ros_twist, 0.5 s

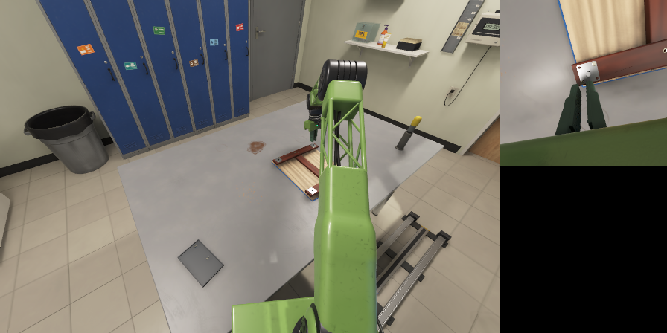R 990 -282 46, -19 -9 -98, -43 90 0, 11. Base. Head -5 42. Camera 23 187 748, 74 -7 -67, -9 -100 0

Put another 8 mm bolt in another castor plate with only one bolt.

twist: {linear: {x: 0.000, y: -0.001, z: 0.066}, angular: {x: 0.00, y: 0.00, z: 0.00}}
gripper: {position: 0.011}
cmd_vel: {linear: {x: 0.000, y: 0.000}, angular: {z: 0.000}}
head: {pan: 0.00, tilt: 0.00}
